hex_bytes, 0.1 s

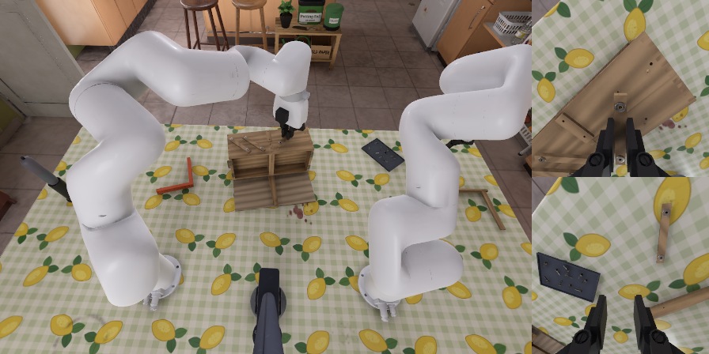R 637 664 592, -21 98 0, 77 16 -61, 30. L 72 594 577, 0 100 0, 81 0 -58, 12. Camera 796, 0 83 55, 100 0 0

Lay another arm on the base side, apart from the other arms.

8878AF8827928477DAA8C801801800800800800ED0
